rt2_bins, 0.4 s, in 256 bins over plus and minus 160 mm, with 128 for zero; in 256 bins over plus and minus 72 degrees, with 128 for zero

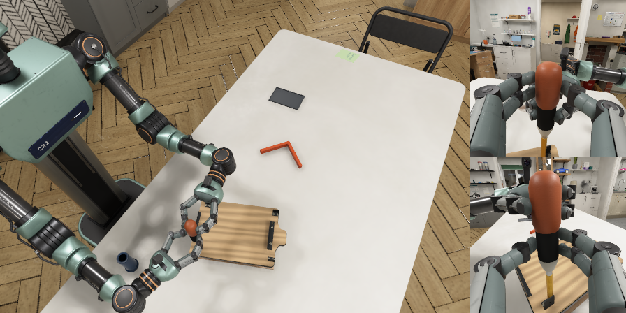R 645 -51 209, 18 98 -2, 98 -18 3, 22, tips 0 -20 144, 12 19 146, -12 19 146. L 645 -38 256, 16 -99 3, -99 -16 -1, 28, tips 0 23 145, 12 -21 146, -12 -22 146. Base. Camera 949 -234 1088, -32 46 -83, 86 51 -5

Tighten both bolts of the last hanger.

0 128 128 123 128 128 128 239 128 128 128 128 128 128 128 128 128 128 129 123 128 128 128 228 128 128 128 128 128 128 128 128 128 128 128 128
